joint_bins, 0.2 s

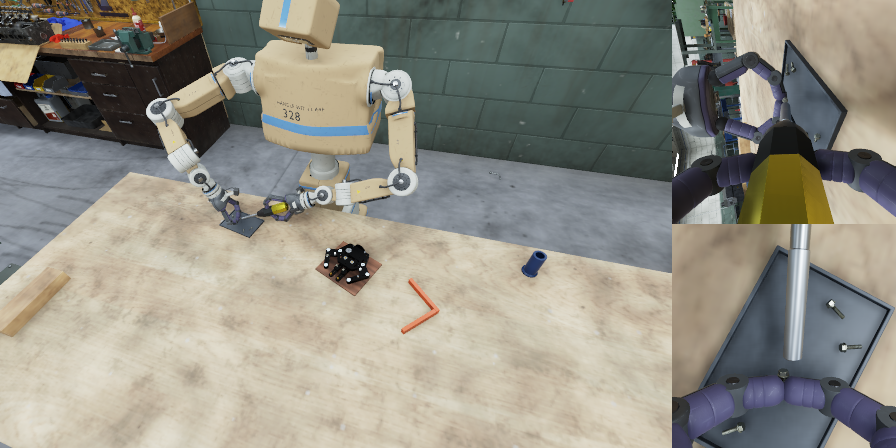R joints 74 48 -95 100 -62 2 124, 341 -240 19, -9 33 -94, 97 26 0, 0, tips 0 -7 129, 0 6 130. L joints 43 20 -94 98 2 -12 43, 314 -120 68, 24 -91 -33, -8 32 -94, 28, tips 0 23 130, 0 -21 130. Torso joints 483. Base. Camera 1049 408 916, -64 -23 -73, -29 96 -5

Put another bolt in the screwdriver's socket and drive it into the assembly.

128 128 128 128 128 128 128 0 128 128 128 128 128 128 127 126 128 127 129 127 127 26 128 128 128 128 128 128 128 128 128 128
